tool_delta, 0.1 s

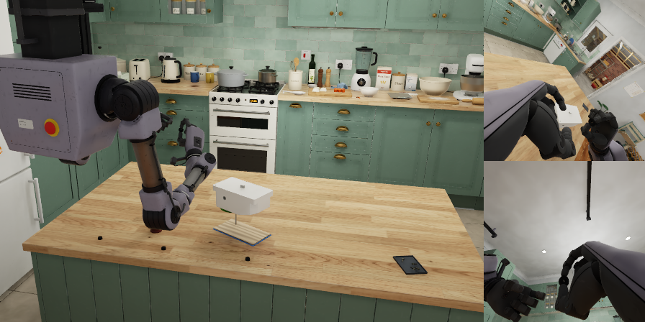R -228 477 1712, -51 -5 86, 34 -93 15, 6, tips 15 30 108, 22 59 110, 5 44 68, -11 41 61, -27 38 55. L -303 477 1770, 60 26 -76, -72 -25 -65, 18, tips 15 -23 108, 23 -70 110, 5 -44 74, -11 -40 66, -27 -37 59. Base. Camera 901, 0 33 94, 100 -1 0

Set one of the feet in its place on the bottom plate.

R515490537490512494496t501502500i500498499m500500500r500500500l500500500 L500500500500500500499t500500500i500500500m500500500r500500500l500500500
